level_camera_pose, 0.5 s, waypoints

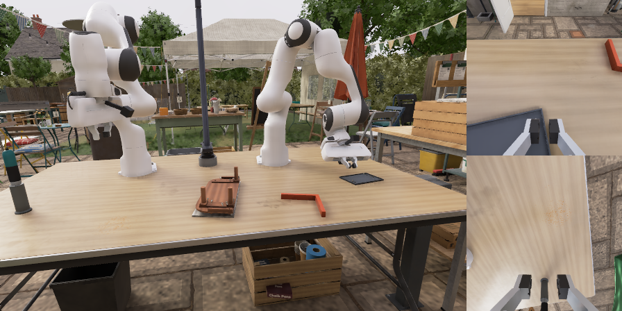R -401 110 731, 0 100 0, -14 0 -99, 30. L 482 306 970, 5 59 -81, -100 -3 -8, 11. Camera 380, -1 25 97, 100 3 0
R400527433500600500486500401030 L620576493505559419400497492011

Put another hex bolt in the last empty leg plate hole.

R400527433501600500487500401030 L623581503510564424403489478011
